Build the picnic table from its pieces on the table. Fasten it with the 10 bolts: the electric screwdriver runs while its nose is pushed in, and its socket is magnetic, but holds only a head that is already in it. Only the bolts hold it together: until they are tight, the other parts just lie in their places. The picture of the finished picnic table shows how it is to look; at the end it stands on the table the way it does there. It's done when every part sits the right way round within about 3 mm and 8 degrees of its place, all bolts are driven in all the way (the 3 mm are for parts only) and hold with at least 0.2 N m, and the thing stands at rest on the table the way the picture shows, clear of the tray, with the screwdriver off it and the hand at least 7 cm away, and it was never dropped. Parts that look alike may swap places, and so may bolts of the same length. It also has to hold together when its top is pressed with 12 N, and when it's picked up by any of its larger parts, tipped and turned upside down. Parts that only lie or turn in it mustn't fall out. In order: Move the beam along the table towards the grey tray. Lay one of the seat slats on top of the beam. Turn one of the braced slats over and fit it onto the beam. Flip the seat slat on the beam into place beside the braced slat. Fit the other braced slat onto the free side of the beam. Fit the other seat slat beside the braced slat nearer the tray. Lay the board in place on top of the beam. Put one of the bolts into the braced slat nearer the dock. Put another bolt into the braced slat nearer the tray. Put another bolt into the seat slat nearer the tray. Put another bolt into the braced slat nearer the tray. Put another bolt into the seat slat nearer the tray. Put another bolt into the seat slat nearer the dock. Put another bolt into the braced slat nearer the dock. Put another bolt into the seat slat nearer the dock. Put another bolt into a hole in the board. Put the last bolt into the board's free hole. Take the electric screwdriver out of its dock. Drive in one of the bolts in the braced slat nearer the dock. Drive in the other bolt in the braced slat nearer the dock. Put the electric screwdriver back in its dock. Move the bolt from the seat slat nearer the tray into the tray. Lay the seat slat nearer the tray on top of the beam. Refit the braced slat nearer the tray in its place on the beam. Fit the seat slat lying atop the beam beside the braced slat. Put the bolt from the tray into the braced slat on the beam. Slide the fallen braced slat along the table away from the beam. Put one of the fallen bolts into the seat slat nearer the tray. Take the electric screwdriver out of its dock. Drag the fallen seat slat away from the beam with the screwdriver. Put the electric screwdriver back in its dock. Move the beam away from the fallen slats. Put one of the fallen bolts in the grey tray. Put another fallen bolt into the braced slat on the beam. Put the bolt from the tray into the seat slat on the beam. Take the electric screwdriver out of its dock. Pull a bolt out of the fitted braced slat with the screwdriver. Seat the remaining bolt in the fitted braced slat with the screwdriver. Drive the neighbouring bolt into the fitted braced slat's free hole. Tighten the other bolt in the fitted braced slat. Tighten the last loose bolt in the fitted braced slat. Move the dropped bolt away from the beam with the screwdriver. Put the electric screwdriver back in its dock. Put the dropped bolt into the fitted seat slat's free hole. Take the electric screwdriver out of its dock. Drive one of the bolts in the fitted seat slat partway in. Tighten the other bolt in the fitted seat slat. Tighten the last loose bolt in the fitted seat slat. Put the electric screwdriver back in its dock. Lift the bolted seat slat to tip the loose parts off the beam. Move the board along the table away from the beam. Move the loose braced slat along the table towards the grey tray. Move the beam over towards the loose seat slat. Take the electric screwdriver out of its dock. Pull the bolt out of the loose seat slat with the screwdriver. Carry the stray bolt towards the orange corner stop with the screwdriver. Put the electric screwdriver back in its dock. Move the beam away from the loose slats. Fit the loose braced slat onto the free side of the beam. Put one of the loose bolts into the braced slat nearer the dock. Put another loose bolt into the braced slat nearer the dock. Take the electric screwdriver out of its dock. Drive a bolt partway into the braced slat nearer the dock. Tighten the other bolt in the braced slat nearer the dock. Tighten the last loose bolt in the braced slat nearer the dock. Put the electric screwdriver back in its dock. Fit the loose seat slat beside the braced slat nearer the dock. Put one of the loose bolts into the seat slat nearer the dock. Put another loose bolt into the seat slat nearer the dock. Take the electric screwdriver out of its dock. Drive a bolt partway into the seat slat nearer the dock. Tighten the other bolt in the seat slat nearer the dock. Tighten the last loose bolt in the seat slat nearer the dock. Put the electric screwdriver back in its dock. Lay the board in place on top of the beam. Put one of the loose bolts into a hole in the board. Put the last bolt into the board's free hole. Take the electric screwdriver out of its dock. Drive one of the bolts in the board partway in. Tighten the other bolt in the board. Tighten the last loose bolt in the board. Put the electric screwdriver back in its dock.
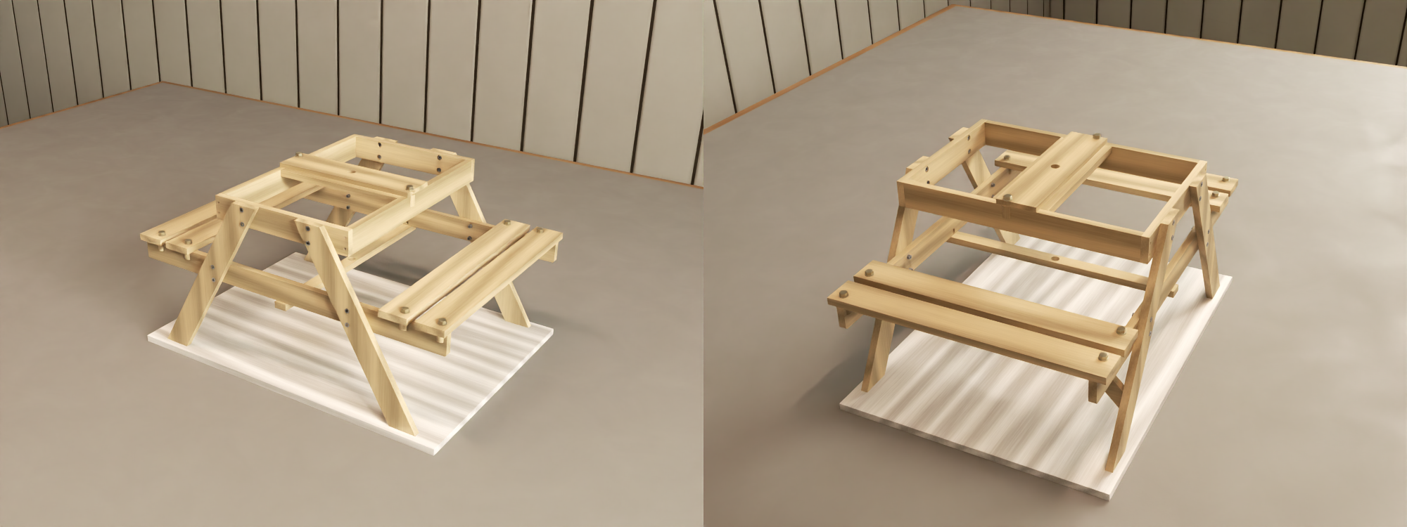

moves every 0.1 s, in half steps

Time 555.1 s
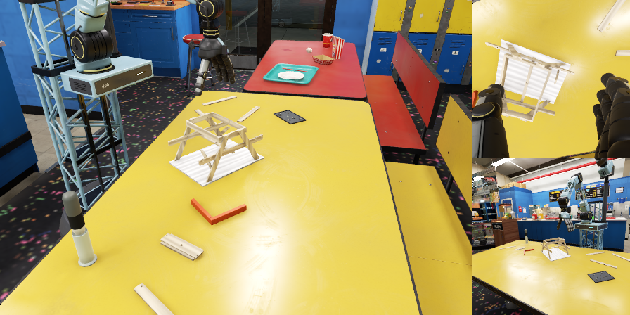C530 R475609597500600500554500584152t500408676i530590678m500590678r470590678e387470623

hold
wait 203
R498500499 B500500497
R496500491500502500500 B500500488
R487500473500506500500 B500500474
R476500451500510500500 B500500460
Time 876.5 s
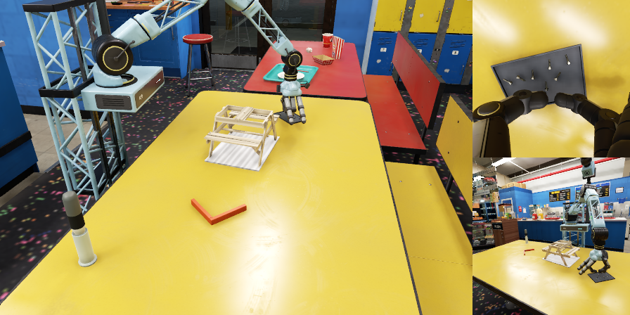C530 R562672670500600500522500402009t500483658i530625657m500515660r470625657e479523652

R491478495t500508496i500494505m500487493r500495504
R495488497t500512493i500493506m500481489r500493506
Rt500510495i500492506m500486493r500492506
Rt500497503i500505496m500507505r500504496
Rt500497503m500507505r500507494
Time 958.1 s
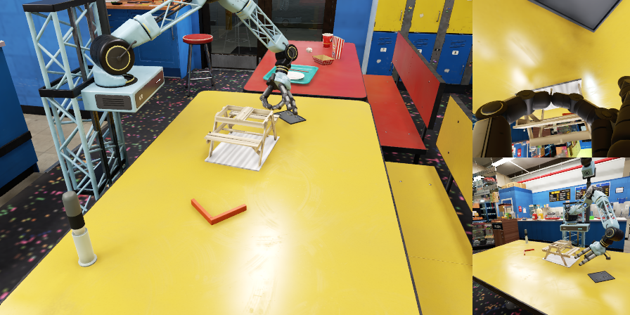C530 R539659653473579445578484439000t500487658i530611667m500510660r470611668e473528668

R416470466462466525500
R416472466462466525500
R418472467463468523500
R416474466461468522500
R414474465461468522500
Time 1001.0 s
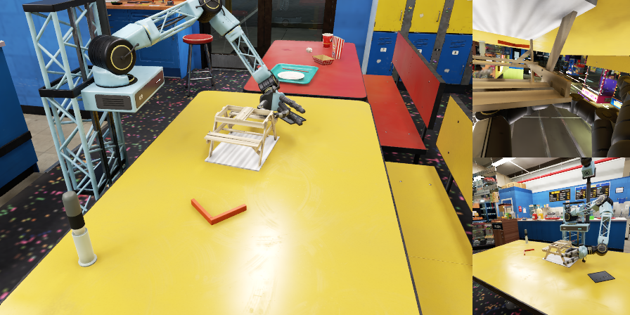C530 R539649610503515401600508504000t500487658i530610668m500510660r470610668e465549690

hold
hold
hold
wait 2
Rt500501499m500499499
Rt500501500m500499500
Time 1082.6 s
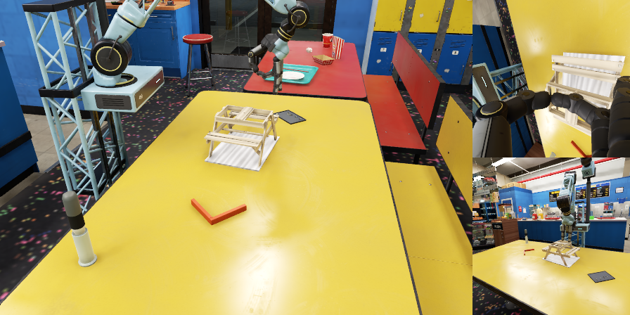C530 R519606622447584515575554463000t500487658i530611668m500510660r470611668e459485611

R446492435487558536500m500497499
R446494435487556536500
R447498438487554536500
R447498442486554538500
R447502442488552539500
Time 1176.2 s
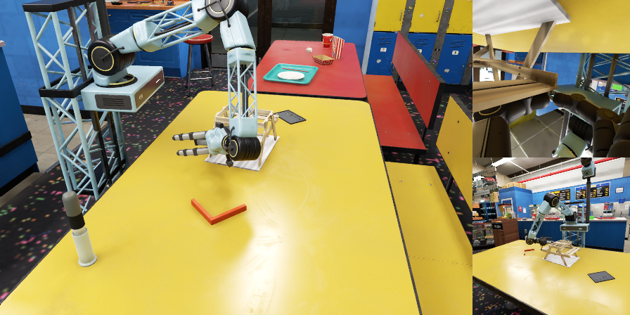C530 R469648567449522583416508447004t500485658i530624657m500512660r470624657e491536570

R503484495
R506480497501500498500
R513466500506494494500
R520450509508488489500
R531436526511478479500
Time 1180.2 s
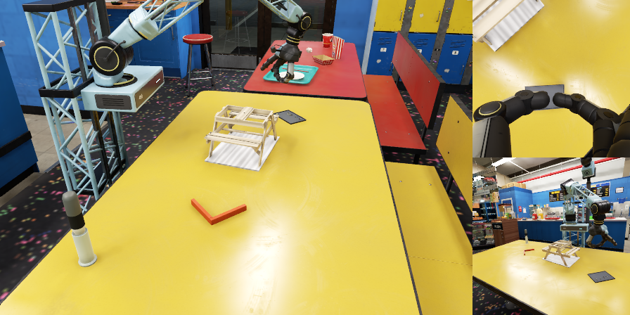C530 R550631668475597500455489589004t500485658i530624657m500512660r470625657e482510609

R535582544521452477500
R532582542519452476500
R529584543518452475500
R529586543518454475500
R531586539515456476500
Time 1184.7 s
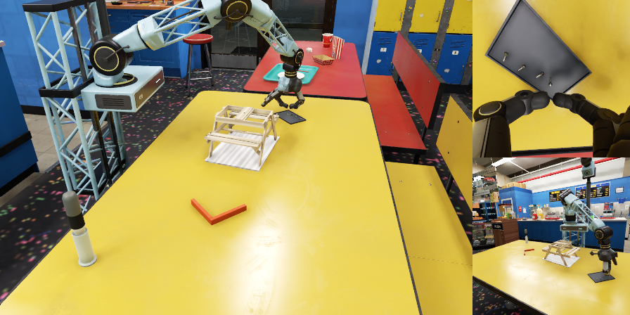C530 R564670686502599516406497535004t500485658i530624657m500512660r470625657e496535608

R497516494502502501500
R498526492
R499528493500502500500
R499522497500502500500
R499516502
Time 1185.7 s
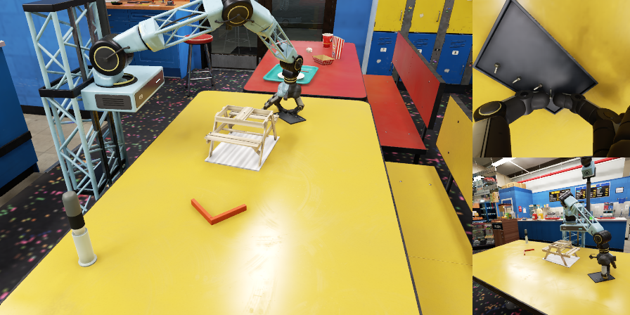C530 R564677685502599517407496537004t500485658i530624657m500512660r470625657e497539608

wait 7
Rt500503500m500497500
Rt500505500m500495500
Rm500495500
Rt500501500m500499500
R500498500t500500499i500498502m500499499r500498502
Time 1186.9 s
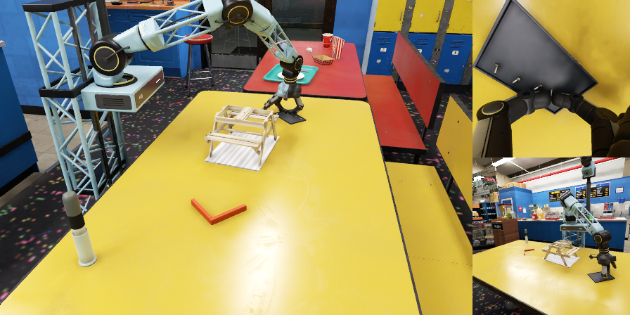C530 R564677685502599517407496537000t500488659i530624657m500510661r470625657e497539608

R500494500i500497503r500497503
R500490500i500496503r500496503
R500484500i500497503
R500480500i500498502
R500478500r500499501
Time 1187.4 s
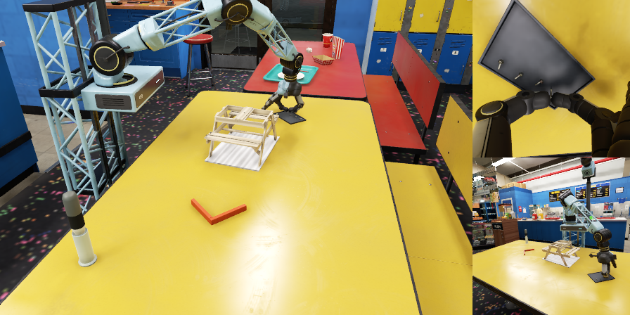C530 R564674685502599517407496537000t500487658i530621660m500510660r470620661e496537608

R500484500i500499500
R500492500i500501499
Ri500499500
hold
Ri500499501
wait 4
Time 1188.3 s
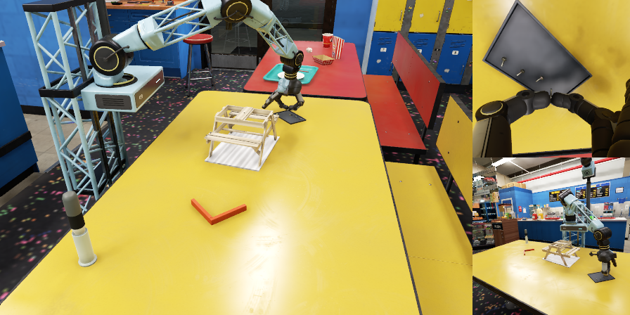C530 R564672685502599517407496537000t500487658i530619662m500510660r470619662e496535608

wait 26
R499492497501500498500t500501499i500498501m500498499r500498501
R497482496i500496503r500496503
R494462490501502494500t500502499i500495504m500497499r500494504
R489444483503504490500i500495504r500495504
R486422472504504484500i500495503r500496503
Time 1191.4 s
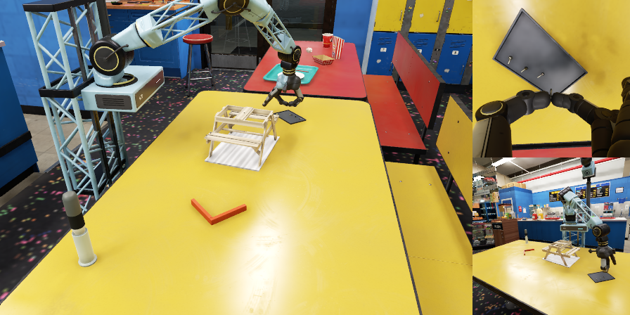C530 R563666684506598517407499538000t500487658i530615665m500510660r470615665e492527605

R486410463504504480500i500497502m500497498r500497502
R485404460505504478500i500498501
R482404457505504478500
R482410454508504477500
R479416450509504475500
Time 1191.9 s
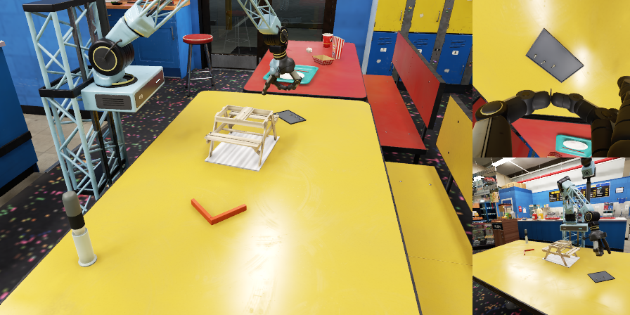C530 R559639673529593522411517543000t500487658i530611668m500510660r470611667e474499599

R476424447508502472500
R477434442508500472500
R474442438511498472500
R472448430514496469500
R469448427515494467500e423450518
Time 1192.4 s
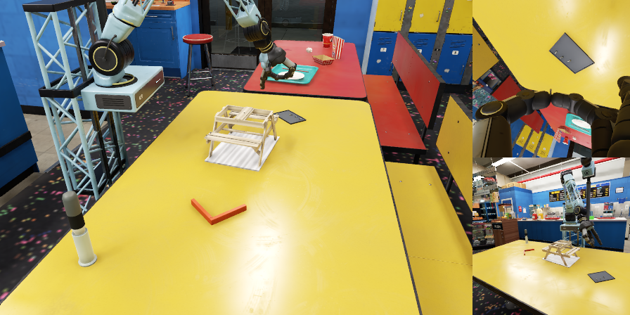C530 R553621656552579531418536545000t500487658i530611668m500510660r470611667e449478603

R470450420517490468500
R473458411516488470500
R472468412517484473500
R472472421517482477500
R474476421518478483500
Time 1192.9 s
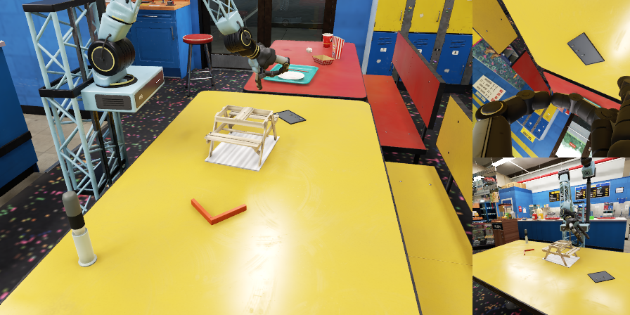C530 R545610635566558549424550542000t500487658i530611668m500509660r470611667e438472592

R475478419519476485500m500498499
R476484414518474487500
R474488409518470492500
R472492403518466496500
R471498401520462501500
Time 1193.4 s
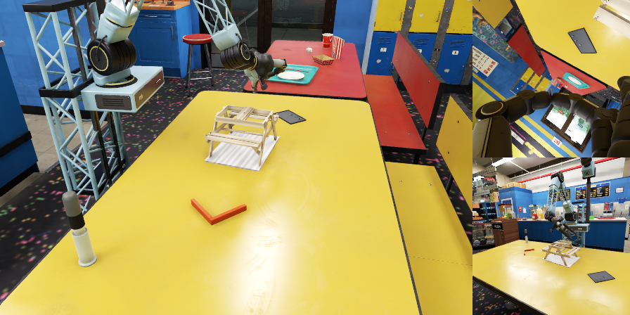C530 R537604612555542572420551532000t500487658i530611668m500509660r470611667e439476573

R472506399520460506500
R471516398518458512500
R472524399518458517500
R475532403515460522500
R478540409514460525500
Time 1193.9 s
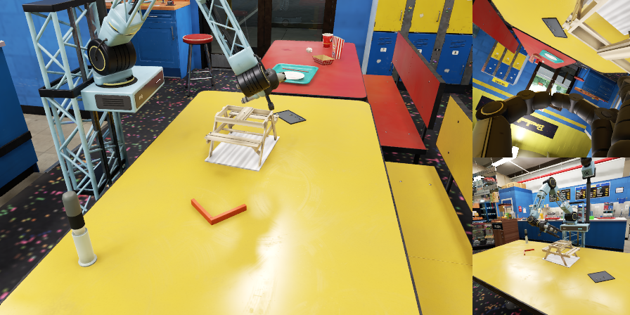C530 R527607586520533592407536508000t500488658i530611668m500509660r470611667e451492553

R483550418514464525500
R488564430511468526500
R489580440507474524500
R491588450507478522500
R491594454507480522500
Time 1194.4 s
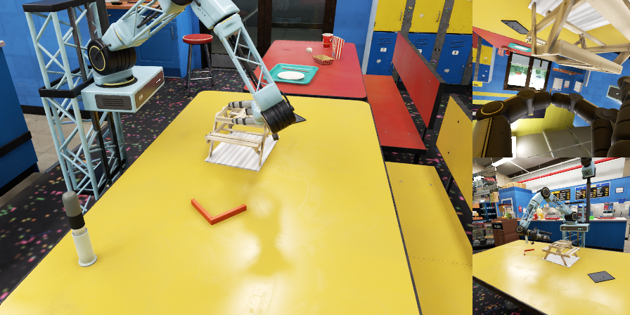C530 R522622569490526596402516486000t500488658i530611668m500509660r470611667e467518540

R490594459505482521500
R494588465504484518500
R496574473502488513500
R499558486501492507500
R499540493
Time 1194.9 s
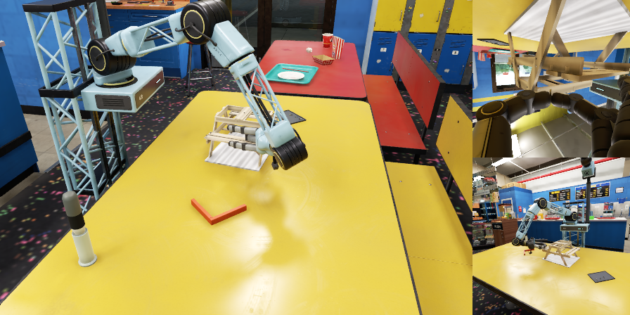C530 R519644559472519594404500471000t500488658i530611668m500509660r470611667e476543535

R501524498
R500514500
hold
R500502500
hold
hold
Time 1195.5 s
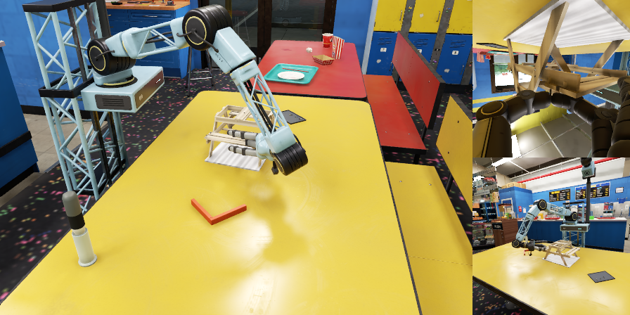C530 R519648559472519594404500471000t500488658i530611668m500509660r470611667e477546534

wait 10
Rt500502498
hold
hold
Rt500502499
hold
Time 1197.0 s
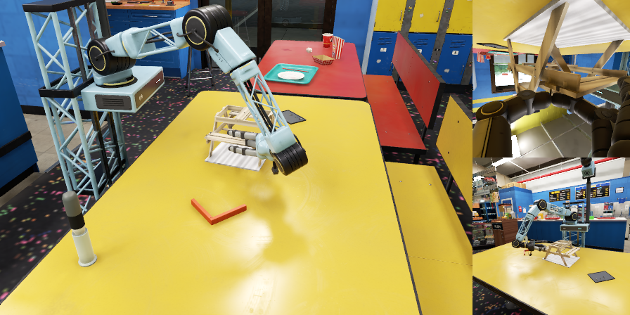C530 R519648559472519594404500471000t500488657i530611668m500510660r470611667e477545534

hold
hold
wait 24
R497500501
R496502500
hold
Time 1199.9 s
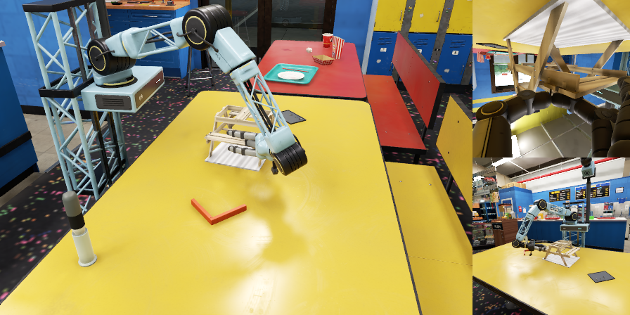C530 R519648559472519594404500471000t500488657i530611668m500510660r470611667e477545534

R498504499
R500504500t500501499m500497499
hold
hold
hold
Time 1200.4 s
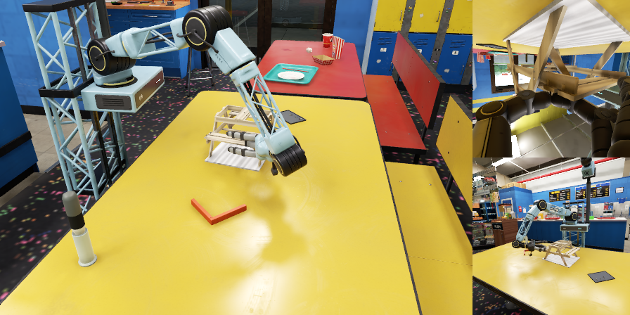C530 R519649559472519594404500471000t500488657i530611668m500509660r470611667e477546534

Rt500502499
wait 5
R498504499
hold
R501504498
Rm500497498
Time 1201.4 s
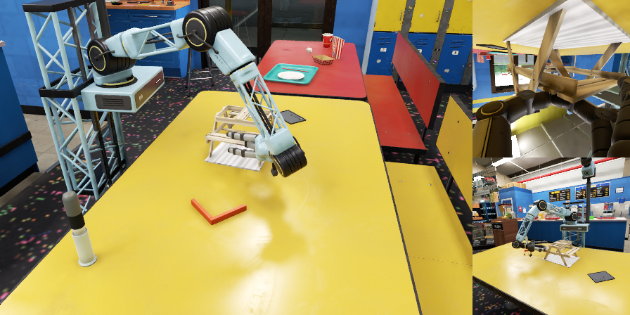C530 R519649559472519594404500471000t500488657i530611668m500509660r470611667e477546534

R500500500
hold
hold
hold
hold
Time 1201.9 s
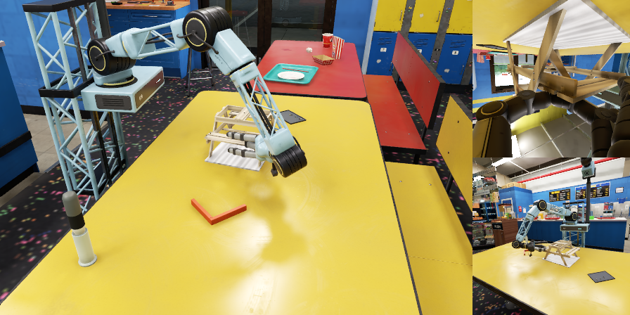C530 R519649559472519594404500471000t500488657i530611668m500509660r470611667e477547534

hold
hold
hold
hold
hold
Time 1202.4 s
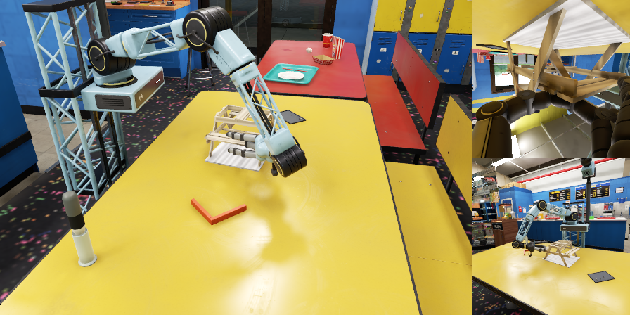C530 R519649559472519594404500471000t500488657i530611668m500509660r470611667e477547534

hold
hold
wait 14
R499500502
R499502502
hold
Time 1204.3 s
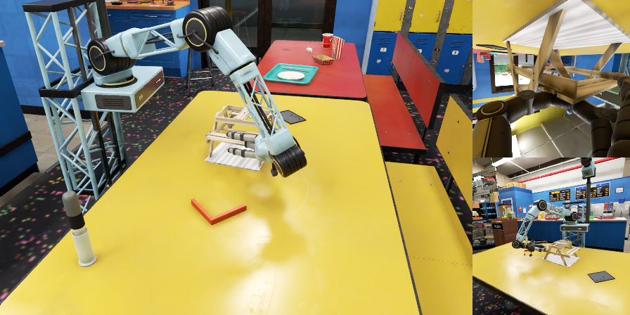C530 R519650559472519594404500471000t500488657i530611668m500508659r470611667e477547534

Rt500501500
hold
hold
Re505502507
hold
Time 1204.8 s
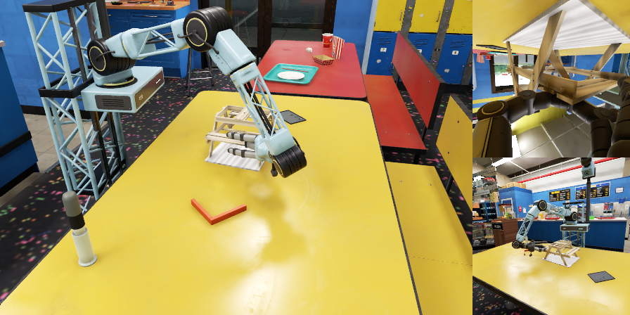C530 R519650559472519594404500471000t500489657i530611668m500507659r470611667e478547535

hold
hold
hold
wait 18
R500498500
R500494500
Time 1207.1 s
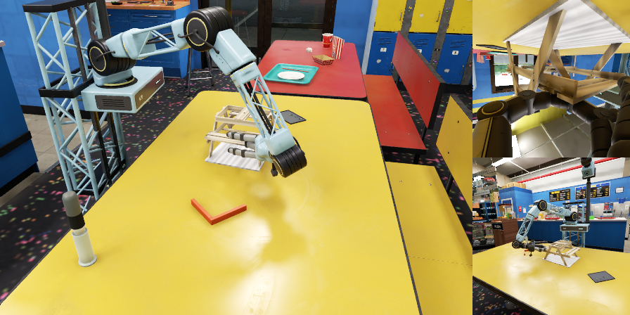C530 R519650559472519594404500471000t500489657i530611668m500507659r470611667e478547535

R500490500
R500488500
R500488500
R500488500
R500486500
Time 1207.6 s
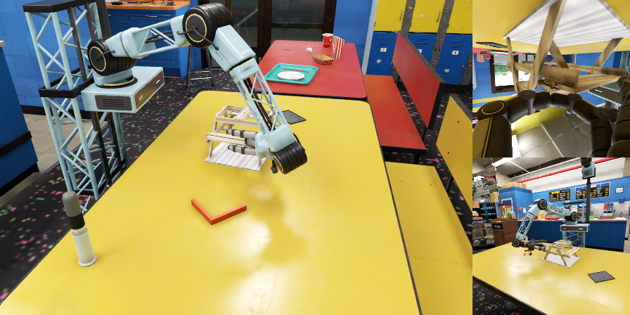C530 R519646559472519594404500471000t500489657i530611668m500507659r470611667e477544535

R500488500
R500490500
hold
hold
hold
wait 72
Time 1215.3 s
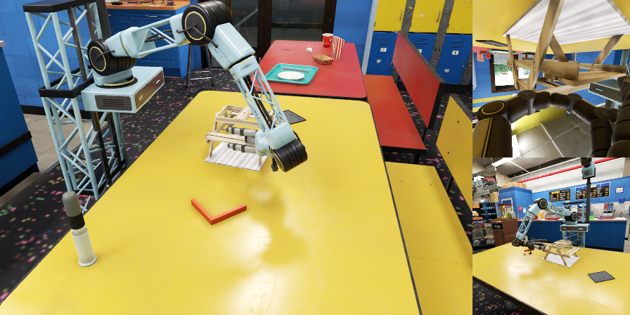C530 R519645559472519594404500471000t500489657i530611668m500507659r470611667e477543536

R502494496t500499500i500503498m500501500r500503498
R502486492t500498501i500510493m500503501r500509493
R503472486t500496500i500512491m500505501r500512491
R505460482t500497501i500511491m500505501r500510492
R509446487499506497500t500498500i500506495r500506495
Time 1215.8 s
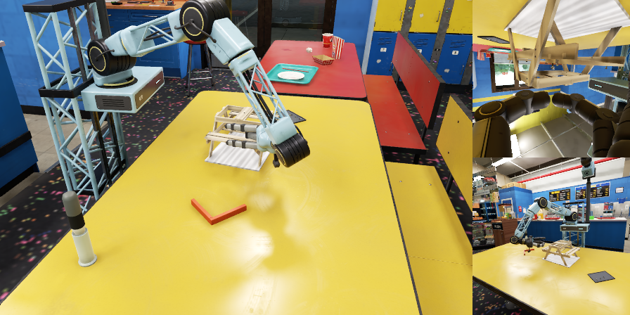C530 R520638556472519594404500472003t500486658i530623658m500512660r470622659e476540536

R512438495498512495500r500503497
R515438506497524489500r500502499
R520446518492536485500
R524454527490550481500
R529460531488558480500
